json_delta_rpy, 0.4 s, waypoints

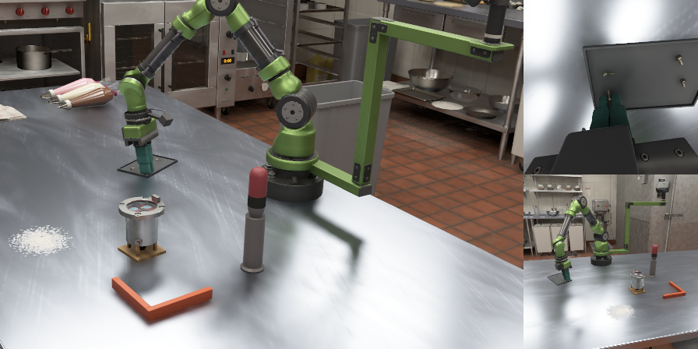R 272 -261 18, -10 14 -99, -81 -59 0, 6. Camera 1037 1230 657, -57 -74 -36, -81 59 6

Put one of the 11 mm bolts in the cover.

{"arm": {"position": {"x": 14.0, "y": 13.5, "z": 26.6}, "rotation": {"roll": 1.6, "pitch": 1.2, "yaw": 10.0}, "grip": 0.00}}
